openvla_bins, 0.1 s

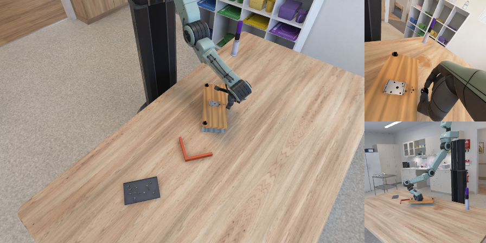R 252 -93 1197, -12 56 82, 47 -70 55, 7, tips 23 36 129, 24 73 131, 8 53 82, -13 49 73. Base. Camera 945, 0 -63 -78

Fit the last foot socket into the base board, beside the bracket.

126 127 129 128 128 128 0 128 128 128 128 128 128 128 128 128 128 128 128 128 128 128
